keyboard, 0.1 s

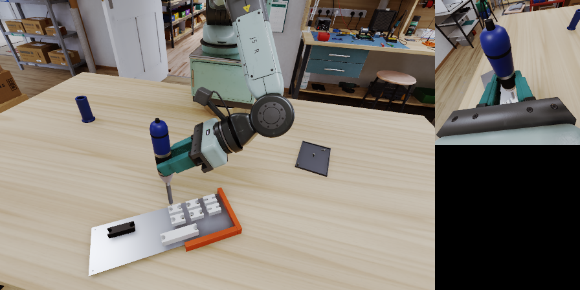R -91 313 346, -87 49 0, 0 0 100, 32. Camera 1247, 2 61 79, 100 -3 0

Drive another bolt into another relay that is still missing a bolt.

> f1 x32
